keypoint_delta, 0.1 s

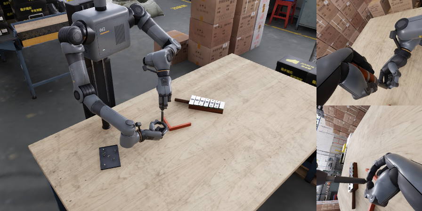R 14 901 1074, 38 -8 92, 83 47 -30, 0, tips 18 40 107, 25 53 108, 6 45 64, -14 43 56. L 14 775 1068, 0 100 3, -14 -3 99, 21, tips 17 -26 123, 25 -63 125, 6 -65 124, -14 -43 56. Base. Camera 991, 0 59 81, 100 1 0

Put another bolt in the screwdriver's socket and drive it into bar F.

R500499500t501502499i500496497m500500500r500500500 L500500502503501485499500514t504467487i499515495m500514494r500500500 B500500500
